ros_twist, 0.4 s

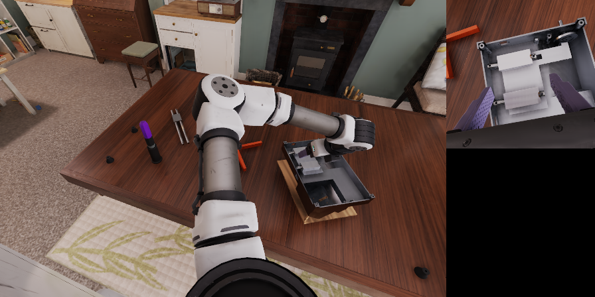R 798 -113 163, 44 22 -87, 49 -87 2, 84. Base. Head 20 48. Camera 243 25 714, 63 23 -74, 34 -94 0

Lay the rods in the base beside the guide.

twist: {linear: {x: 0.000, y: 0.000, z: 0.000}, angular: {x: 0.00, y: 0.00, z: 0.00}}
gripper: {position: 0.084}
cmd_vel: {linear: {x: 0.041, y: 0.084}, angular: {z: 0.005}}
head: {pan: 0.00, tilt: 0.00}
